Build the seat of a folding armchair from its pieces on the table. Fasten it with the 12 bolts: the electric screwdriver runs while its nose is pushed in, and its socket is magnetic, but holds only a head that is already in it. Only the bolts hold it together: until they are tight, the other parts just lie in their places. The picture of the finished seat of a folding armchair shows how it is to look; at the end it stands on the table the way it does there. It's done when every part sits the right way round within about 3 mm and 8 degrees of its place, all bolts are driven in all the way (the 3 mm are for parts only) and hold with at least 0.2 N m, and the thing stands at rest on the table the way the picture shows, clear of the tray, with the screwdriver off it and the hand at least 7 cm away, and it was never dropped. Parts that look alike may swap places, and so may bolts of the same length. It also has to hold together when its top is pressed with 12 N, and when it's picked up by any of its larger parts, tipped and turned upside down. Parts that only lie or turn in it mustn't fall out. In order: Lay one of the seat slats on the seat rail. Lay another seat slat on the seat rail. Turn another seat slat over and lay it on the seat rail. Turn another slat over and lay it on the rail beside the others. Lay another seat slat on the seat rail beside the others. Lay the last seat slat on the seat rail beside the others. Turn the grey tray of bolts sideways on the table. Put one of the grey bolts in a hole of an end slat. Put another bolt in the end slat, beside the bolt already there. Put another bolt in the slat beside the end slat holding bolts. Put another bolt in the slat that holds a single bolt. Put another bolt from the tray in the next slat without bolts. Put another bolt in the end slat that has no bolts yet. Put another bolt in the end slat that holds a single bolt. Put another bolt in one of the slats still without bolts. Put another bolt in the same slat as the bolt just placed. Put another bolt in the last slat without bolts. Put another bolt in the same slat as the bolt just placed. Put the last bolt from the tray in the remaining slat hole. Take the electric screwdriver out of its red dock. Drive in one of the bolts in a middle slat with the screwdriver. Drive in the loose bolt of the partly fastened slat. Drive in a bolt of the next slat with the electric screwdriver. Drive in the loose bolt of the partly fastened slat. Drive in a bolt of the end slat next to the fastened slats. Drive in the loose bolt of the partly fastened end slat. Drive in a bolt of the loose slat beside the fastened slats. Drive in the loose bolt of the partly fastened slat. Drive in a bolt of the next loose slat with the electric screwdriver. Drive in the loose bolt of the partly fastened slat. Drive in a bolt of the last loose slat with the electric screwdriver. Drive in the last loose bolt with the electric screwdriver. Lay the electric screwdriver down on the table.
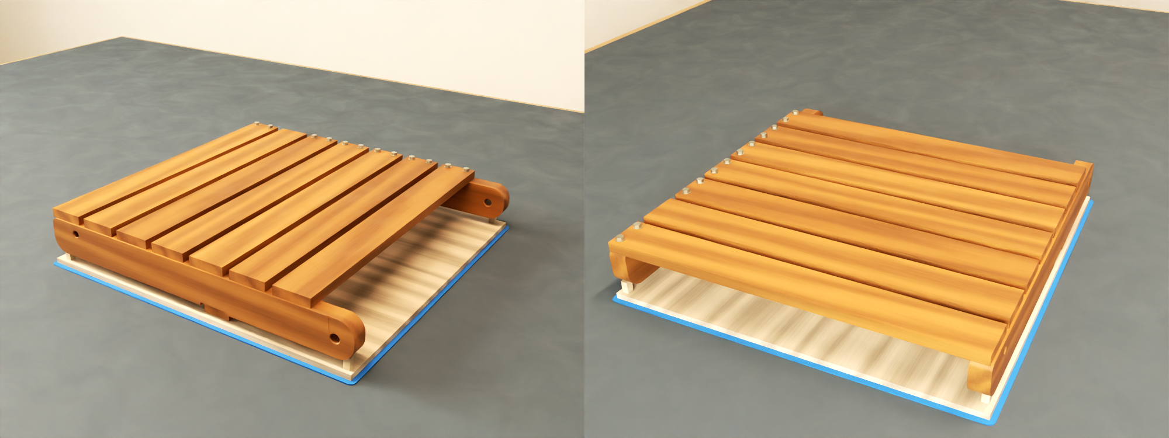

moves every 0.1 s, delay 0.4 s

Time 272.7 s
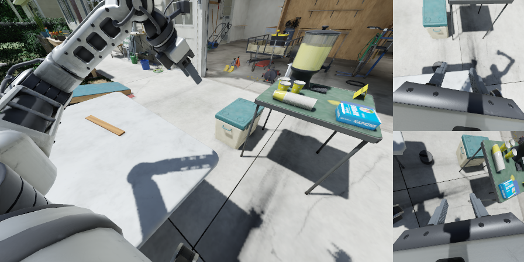C540 R608538302502579562565452559052e624526204 L500538358548579538553508415052e414534318 E528540

R501499498 B529500504
L501499499 B522500503
R500500498 B515500502
R501500498 L502500499500501500500 B508500500
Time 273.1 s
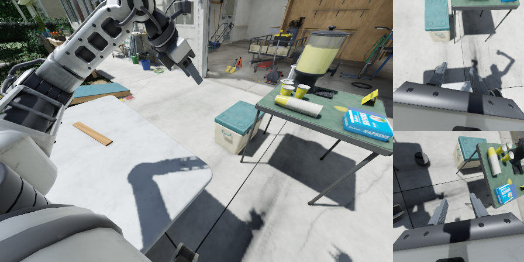C540 R608538302503579561565452559052e625526204 L501538358549579537552508415052e415534319 E528540

R501500497500501500500 L502499499
R501500498 L502500499
L501500500
hold
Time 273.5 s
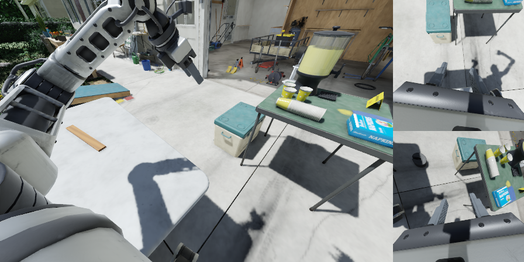C540 R608538301503579561565452559052e626527205 L501538358549579537552508415052e416534321 E528540

hold
hold
hold
hold
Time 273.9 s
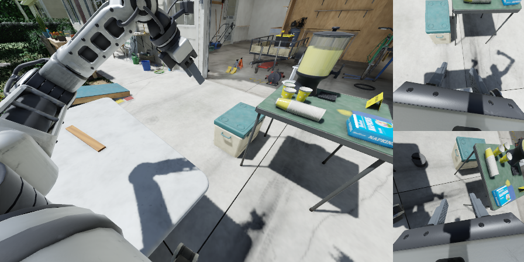C540 R609538301503579561566452558052e626527205 L502538358549579537551508415052e417534322 E528540

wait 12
L494503500500502501500
L482509500500504504500
L468516500500507506500
L458521500500509508500
L453524500500510509500
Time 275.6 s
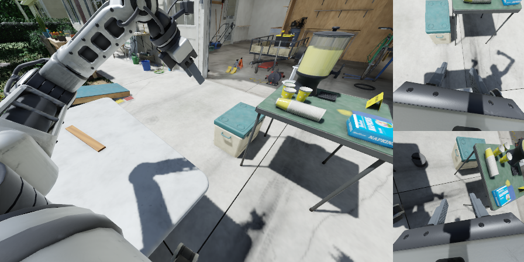C540 R609538301503579561566452558052e626527205 L502538358549579537551508414052e417534322 E528540

L451525500500511510500
L450526499500511510500
L450526499500511510500
L450526500500511510500
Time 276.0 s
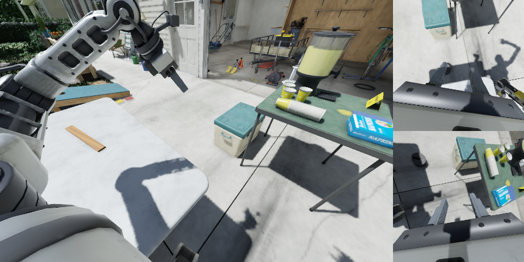C540 R609538301503579561566452558052e626527205 L487545358545583532540513409052e408536316 E528540

L450525500500511510500
L450525500500511510500
L451525500499511509500
L451526500499512509500
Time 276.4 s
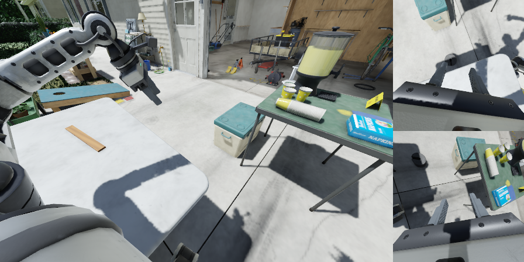C540 R609538301503579561566452558052e626527205 L466556358537589525523518404052e395534303 E528540

L451526500499512509500
L451525500498512509500
L451525500497512508500
L451525500497512508500e497499493
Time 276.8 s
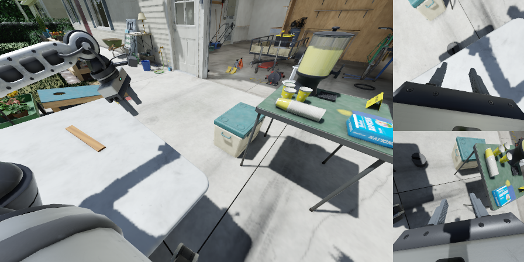C540 R609538301503579561566452558052e626527205 L445567358529594519504519402052e388531291 E528540

L451525500497512508500
L451524500497513508500
L451525500497513508500
L450525501498512507500
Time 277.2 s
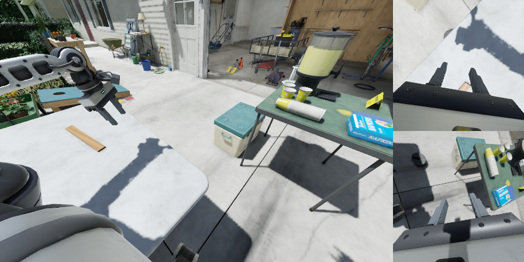C540 R609538301503579561566452558052e626527205 L424578358520597512485515402052e385527285 E528540

L450525501498512507500
L453524501497512507500
L458525501497511507500
L469525501498508505500
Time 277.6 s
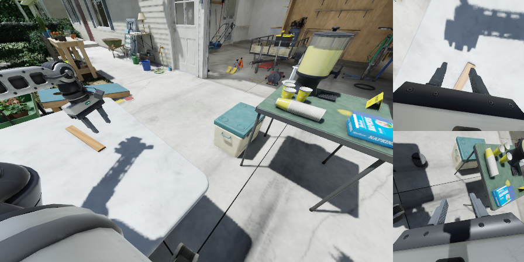C540 R609538301503579561566452558052e626527205 L403589358511599505465508407052e385527284 E528540

L484524500500504503500
L495518500
L500508500500500501500
hold
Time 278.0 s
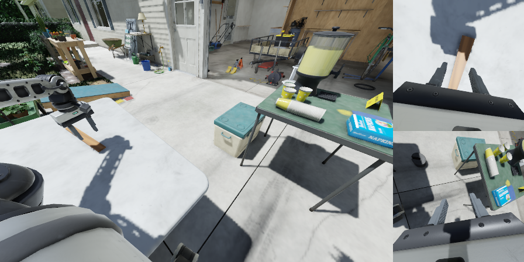C540 R609538301503579561566452558052e626527205 L383600358502600500450501413052e386529287 E528540

hold
L500500500
hold
hold
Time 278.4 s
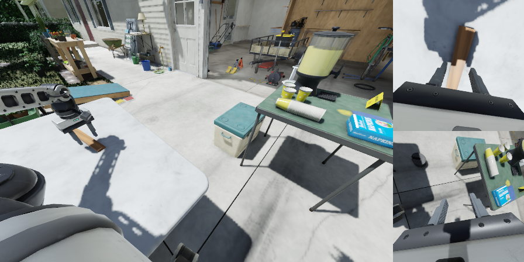C540 R609538301503579561566452558052e626527205 L381606358500600500448500414052e387531289 E528540

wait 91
R500505496498500500500 L500502500
R499514487494500500500 L501506500
R498526477489500501500 L502509500
R497534468486500501500 L501510500
R497539463483500501500 L500508500
R497541460482500501500
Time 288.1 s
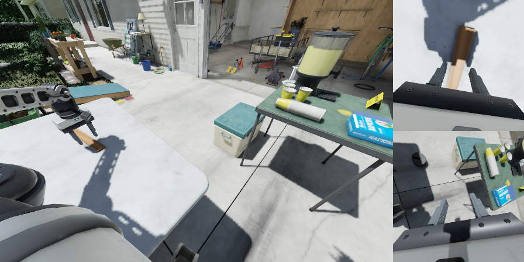C540 R609539300503580561566453559052e626527205 L381606358500600500449500414052e387531290 E528540

R497541460482500501500 L500501501500500500460
R497541460482500501500 L501500500500500500460
R497540460482500501500 L501500500500500500460
R497539461483500501500 L500500500500500500490
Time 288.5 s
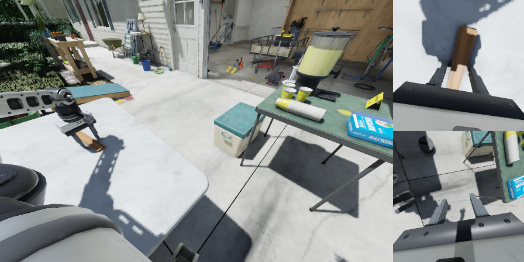C540 R608552288502590544566465567052e626529199 L381610358500600500449500414052e387531291 E528540

R497535465484500501500 L500500500500500500490
R498527473487500501500 L500500500500500500490
R499517482492500501500
R499508491496500500500
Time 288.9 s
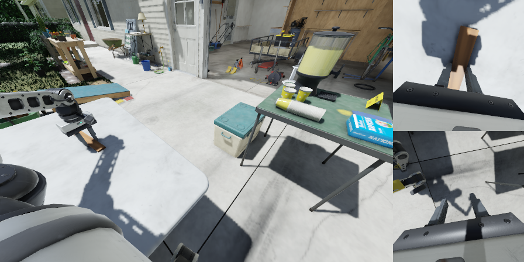C540 R606570271501598519567485573052e625533193 L382610358500600500449500414032e387532291 E528540

L500496500
R500500501 L500487500
L500478500
L499472500
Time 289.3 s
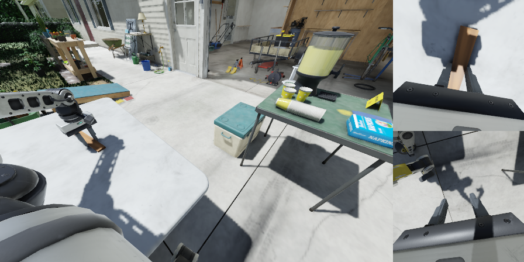C540 R605582259500600501567499575052e625535189 L381610358500600500449500414032e387532291 E528540

L499468500
L500464500
L501465500
L501472500e499501497
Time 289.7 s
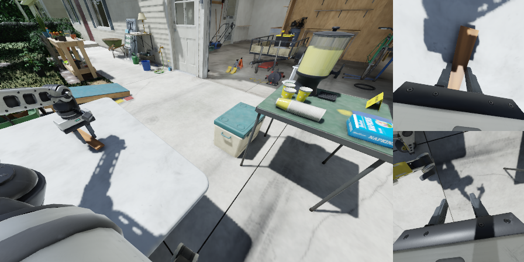C540 R605582258500600500567500574052e625535189 L382605358500600500449500414032e387530289 E528540

Re500498500 L500482500
L499492500e500502500
Re500497500
Le500503500
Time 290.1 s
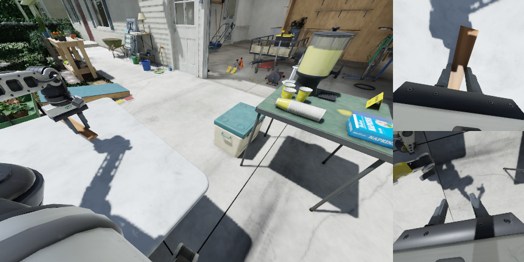C540 R605582258500600500567500574052e625535189 L382590358500600500449500414032e386528287 E528540

hold
hold
hold
hold
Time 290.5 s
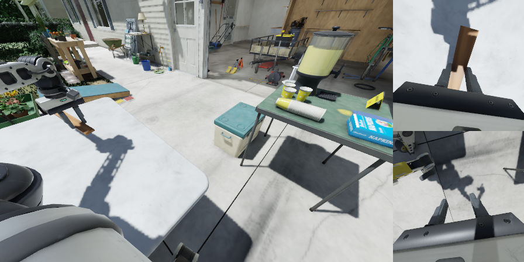C540 R605582258500600500567500574052e625535189 L381585358500600500449500414032e386528287 E528540

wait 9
R500500499 L501500501 B496500497
R501500496500501500500 L505500504500501500500 B487500488
R503500490500502500500 L512499509500503500500 B474501477
R505500484500504500500 L520499514501504500500 B461501466
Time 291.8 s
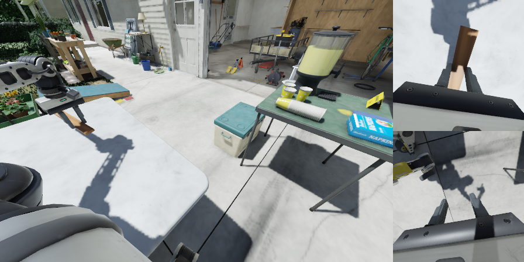C540 R605581258500600500567500574052e625534189 L381585358500600500449500414032e386528287 E528540

R506499481500504500500 L523499516501504500500 B450502457
R506499481500504500500 L523499515500504500500 B443502450
R505500484500504500500 L520499513500504500500 B438503445
R504500488500503500500 L516500510500503501500 B436503443
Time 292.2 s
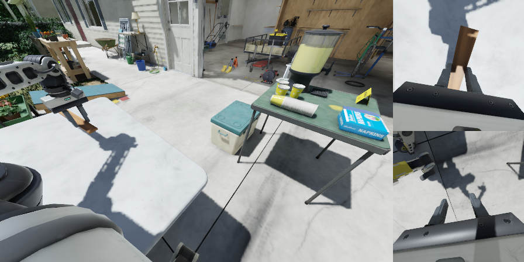C540 R606582255500600500568500573052e625534190 L385585361500600499446499416032e386529289 E528540

R502499492500502500500 L510500506501502500500 B437504444
R500499498 L503500502 B441503447
R499500504500500500500 L496501499 B447503453
R498501508500498500500 L490501495500498500500 B456502461
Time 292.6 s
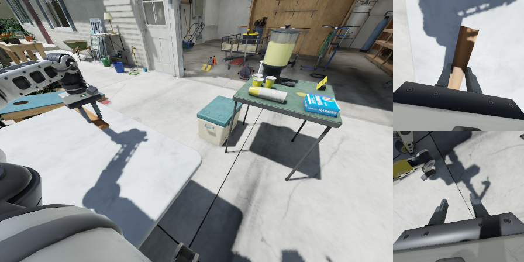C540 R609582248500600500573500569052e624534184 L394585367500600499441499419032e390533296 E528540

R497500512500497500500 L484500491500497500500 B467501471
R495500516500496500500 L480501487500496500500 B480500482
R495501519500496500500e507497521 L477501484500495500500 B492500493
R494501520499495500500 L475500482500495500500e491490482 B496500505
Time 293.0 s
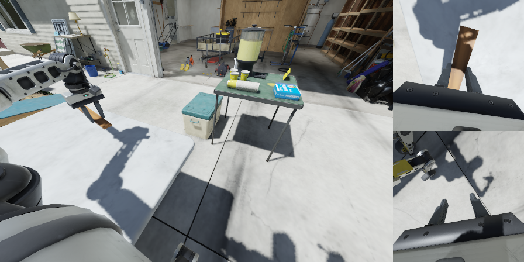C540 R609581248500600500573500568052e623534181 L395585368500600500441500419032e391534297 E528540

R493500521500495500500e506499524 L474500481499495500500 B492500516
R491499519500494500500 L473500478500495500500e493493481 B485499527
R492498518500495500500e504498523 L474498478500495500500 B479499537
R492500518500495500500 L477499479500495500500e494494482 B473499546
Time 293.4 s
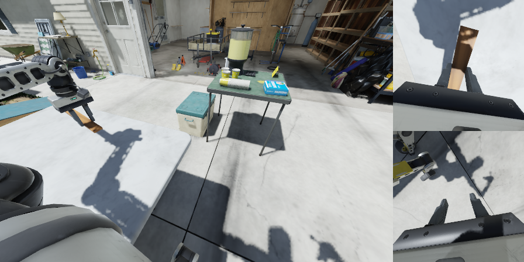C540 R607582255500600500569500572052e623535184 L386586362500600500446500416032e387531291 E528540

R492499518501496499500 L478499481500495500500 B468499554
R491501515500496500500 L479501481500496500500 B464498562
R493500514500496500500 L481499483500496501500 B460497569
R494500512500496500500 L484499484500496500500 B458497574
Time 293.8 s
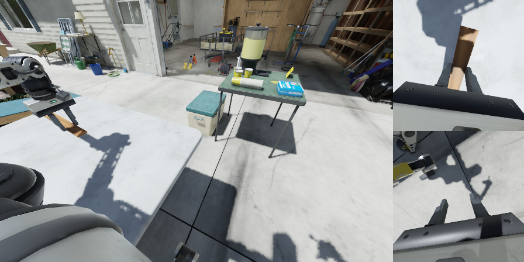C540 R603581263499600499563501578052e626535193 L375585353500600500452500412032e386526286 E528540

R494500510501497500500 L487500487500497500500 B456497578
R495500508501498500500 L490500490500498500500e497501492 B455497581
R496500506 L493499493 B454497581
R498500503500499500500 L496499496501499501500 B454497581
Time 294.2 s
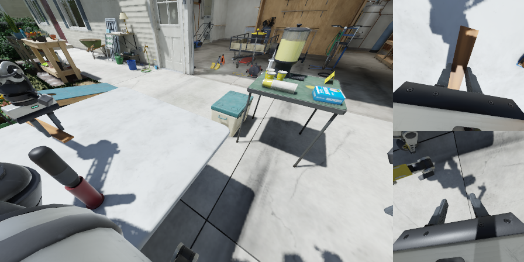C540 R600581270500600499558501581052e627534201 L367585345500600500458500409032e385523281 E528540

L499500498500499501500 B455496579
R502500498 L502499501500500500500 B457496575
R503500496501501500500 L506499505500501500500 B460497570
R504500494500502500500 L509500509500502500500 B464498565
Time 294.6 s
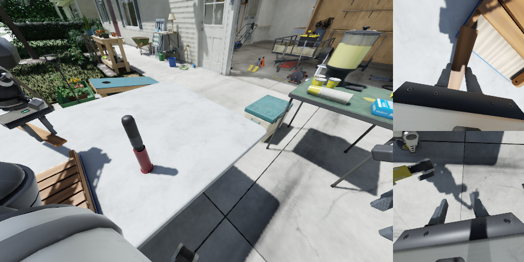C540 R598583273500600500556500583052e627535205 L363587342500600500461500408032e385524278 E528540

R505500492500502500500 L511500511500503500500 B468499558
R506500490500503500500 L513500513500503500500 B472499549
R507500487500504500500 L516500515500503501500 B477499540
R508501485500504500500 L519500517500504501500 B483499530
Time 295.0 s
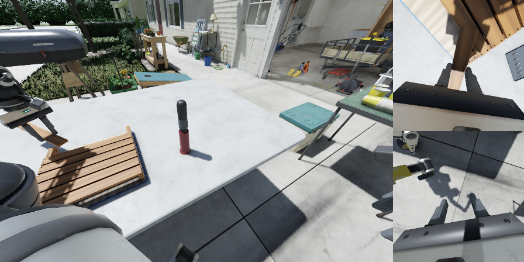C540 R599583272500600500556500583052e627535205 L364587343500600500460500408032e384524277 E528540

R508501484500504500500 L522499519500505500500 B489500520
R508500483500505500500 L522500520499505500500 B495500509
R507500483500505500500 L521500519499504500500
R507501486500504500500 L519500516500504500500
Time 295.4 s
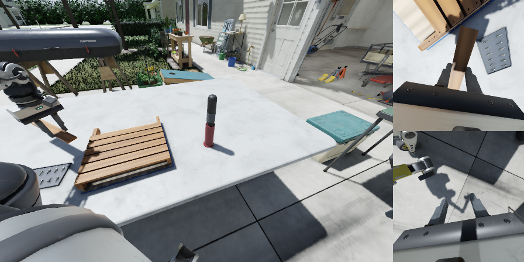C540 R602583267500600500560500580052e627535200 L370587348500600500456500410032e384525279 E528540

R504501491 L512500511
R501499495 L505500505
hold
R501500499 L501499501
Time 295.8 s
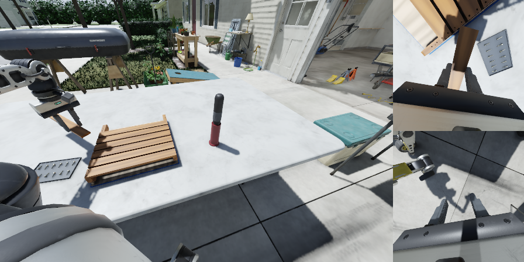C540 R605583260500600500566500576052e625535192 L379587356500600499450499413032e384528284 E528540

hold
L501500500
hold
L500500500
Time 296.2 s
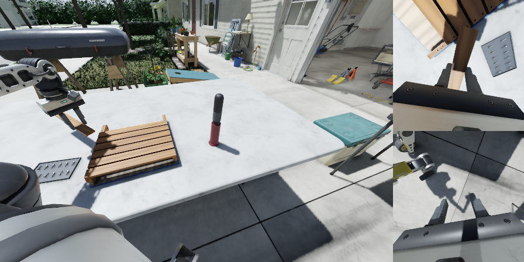C540 R605583258500600500566500575052e625535189 L381587358500600500449500414032e385529287 E528540

hold
hold
hold
hold
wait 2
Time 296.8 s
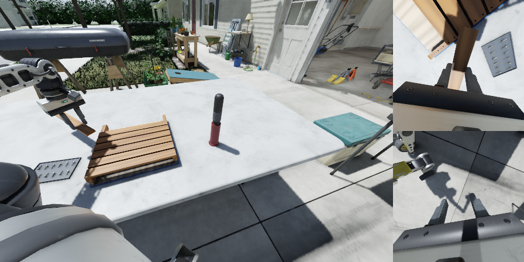C540 R605583258500600500566500575052e625535189 L382587359500600500449500414032e386529287 E528540

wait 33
L506500503500497500500
L517500507499493500500
L530501512498488500500
L539501517498484500500
L545501520498482500500
L547502520497482500500
L546502520497482500500
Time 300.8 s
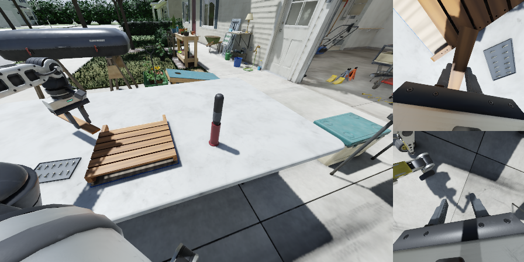C540 R605583258500600500566500575052e625535189 L386587361500600499455499411032e386530288 E528540

L546502520498481500500
L546502519498481500500
L545501519497481501500
L545501519497481501500
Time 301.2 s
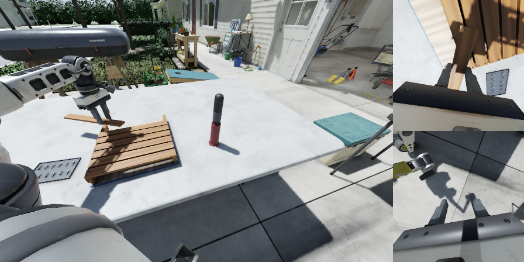C540 R605583258500600500566500575052e625535189 L405587369501600495480495402032e392535299 E528540

L545501520498482501500
L541504518498484501500
L533509514498486501500
L522515510499491501500
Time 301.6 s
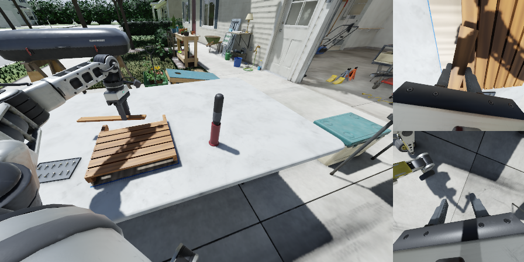C540 R605583258500600500566500575052e625535189 L425588377502600491508491401032e403541311 E528540

L510519505500496500500
L502517501
L500509500
hold
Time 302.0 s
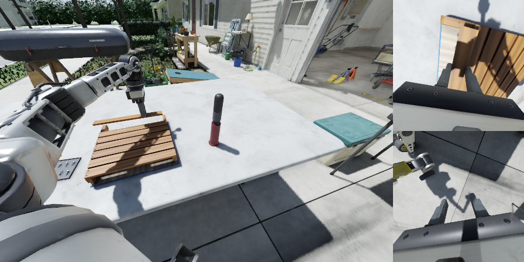C540 R605583258500600500566500575052e625535189 L441591384504599488530488406032e417544321 E528540

hold
hold
hold
hold
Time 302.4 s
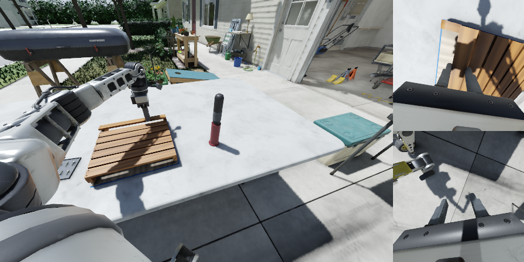C540 R605583258500600500566500575052e625535189 L442596385504599489532488406032e419546322 E528540

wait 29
L500502499
L500503499
L500503500
L500503500
hold
L500502500
L500502500
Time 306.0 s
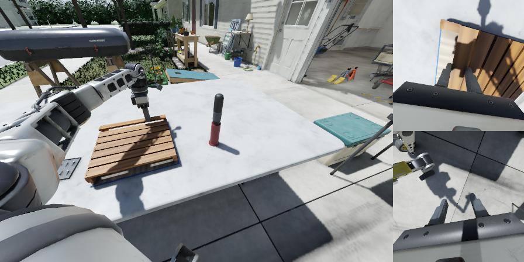C540 R605583258500600500566500575052e625535189 L442597384504599489532488406032e419546322 E528540

hold
L500501500
L500501500
hold
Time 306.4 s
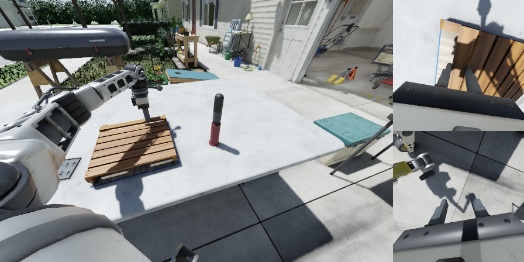C540 R605583258500600500566500575052e625535189 L442598384504599489532488406032e419546322 E528540

hold
L500501500499500500500
hold
hold
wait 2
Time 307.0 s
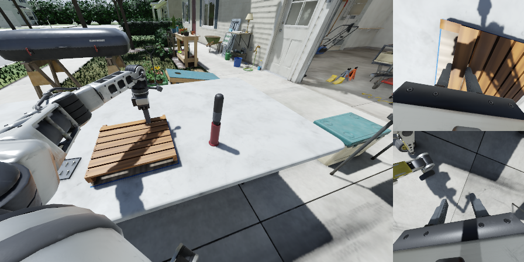C540 R605583258500600500566500575052e625535189 L442599384504599489532488406032e419547322 E528540

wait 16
L500501499500499500514
L500501499500499500511
L500501500500500500500
L500500501
L500498500
L500490500
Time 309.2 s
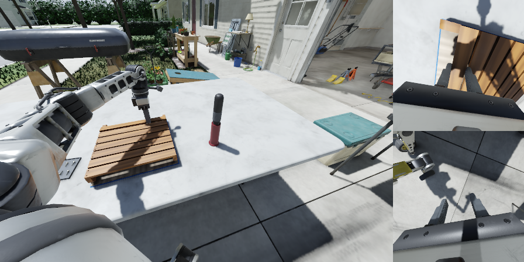C540 R605583258500600500566500575052e625535189 L442599384504599488533487406036e420547322 E528540

L500481500
L500477501
L500480500
L500488500
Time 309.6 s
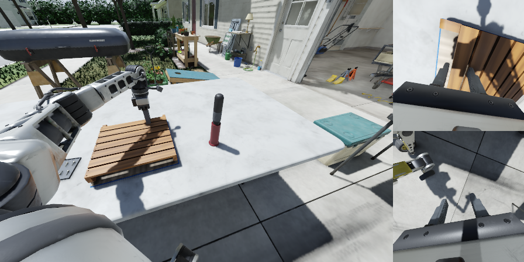C540 R605583258500600500566500575052e625535189 L442599384504599488533487406043e419547322 E528540

L500496500
hold
hold
hold
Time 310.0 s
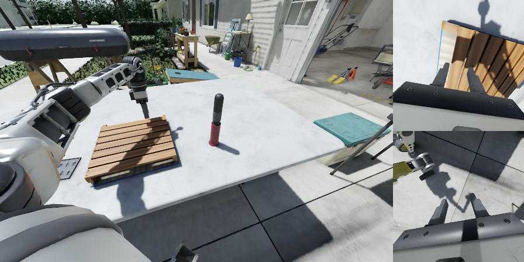C540 R605583258500600500566500575052e625535189 L442590384504599488532487406043e419544322 E528540

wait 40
L500498500
L500490500
L501481500
L501473500
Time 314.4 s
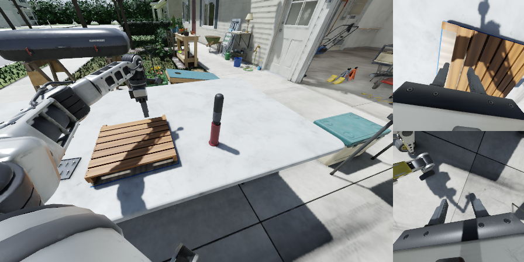C540 R605583258500600500566500575052e625535189 L442589384504599488533487406043e419543322 E528540

L501471500
L501474500
L500481500
L500490500
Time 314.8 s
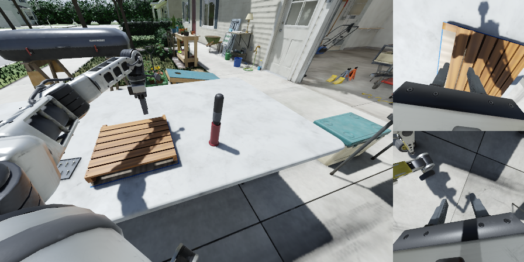C540 R605583258500600500566500575052e625535189 L443584384504599488532487406043e420542323 E528540

hold
hold
hold
hold
